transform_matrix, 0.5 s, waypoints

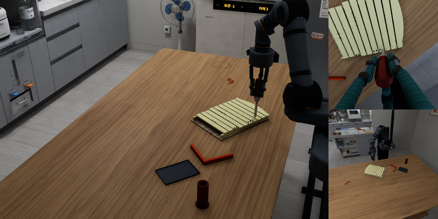R 410 -304 170, -1 -2 -100, -5 -100 2, 32. Base. Camera 192 1249 945, 34 -80 -49, -92 -39 -2
matrix: 0.998 -0.055 -0.005 0.410 -0.055 -0.998 -0.016 -0.304 -0.004 0.016 -1.000 0.170; gripper: 0.032
base: 0.000 0.000 0.000

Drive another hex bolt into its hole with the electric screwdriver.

matrix: 0.998 -0.055 -0.006 0.410 -0.055 -0.998 -0.015 -0.304 -0.005 0.015 -1.000 0.168; gripper: 0.020
